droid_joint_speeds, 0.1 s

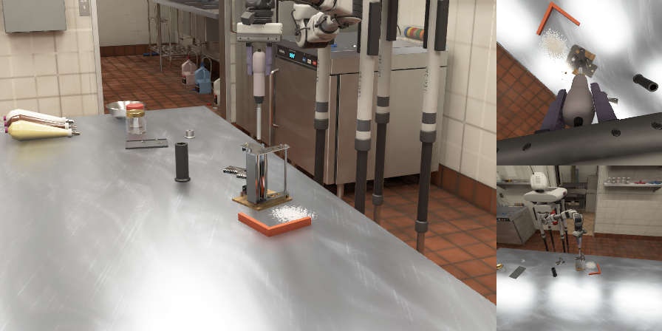R joints -86 107 84 66 80 99 138, 637 493 358, 5 7 -100, 87 -50 0, 35. Torso joints 668. Base. Camera 1283 2102 648, -34 -89 -30, -93 36 -1

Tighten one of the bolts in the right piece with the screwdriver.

[0.31, 0.01, 0.06, -0.36, 0.04, 0.03, 0.06, 1.00, 0.000, 0.000, 0.000, 0.00]
